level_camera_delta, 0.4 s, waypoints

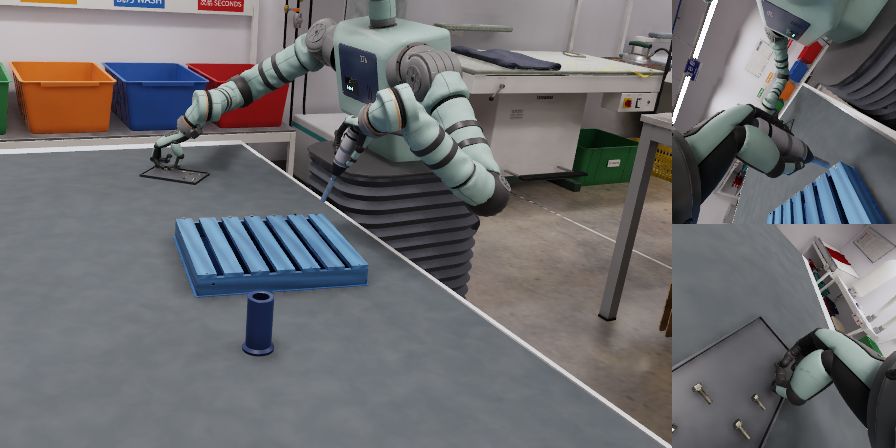R -387 565 1829, 0 100 0, -99 0 14, 0, tips 15 32 90, 15 48 91, 5 36 62. L 50 383 1444, -31 92 24, 40 36 -84, 26, tips 13 -17 104, 20 -55 106, 5 -56 105. Base. Camera 567, 3 35 94, 100 -9 0

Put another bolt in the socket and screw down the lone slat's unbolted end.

R500502500500500500501t500500500i500500500m500500500 L500499500500500500485t502474492i498516494m499512495 B500500500
